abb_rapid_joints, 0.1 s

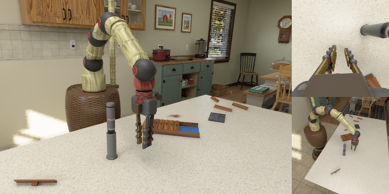R joints 13 42 21 58 0 59 70, 759 -169 94, -1 0 -100, -99 -11 1, 28. Torso joints 154. Base. Camera 1309 -644 474, -72 64 -27, 66 75 2
MoveAbsJ [13.1,42.1,21.4,57.6,-0.1,59.1,70.4], vmax, fine, tool0;
g_MoveTo 28.1;
Set_torso [153.8];
Set_base [0.0,0.0,0.0];

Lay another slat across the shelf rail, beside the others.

MoveAbsJ [17.0,46.1,19.1,53.2,-0.3,61.3,72.6], vmax, fine, tool0;
